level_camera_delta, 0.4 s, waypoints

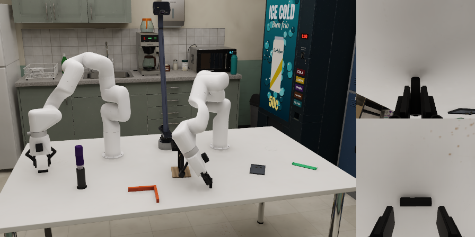R -701 729 1665, 0 100 0, 96 0 29, 56. L 140 738 1502, 50 86 1, -2 0 100, 13. Camera 785, 0 28 96, 100 0 0

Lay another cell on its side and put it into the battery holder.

R500500500500498500500 L500497500500500500494
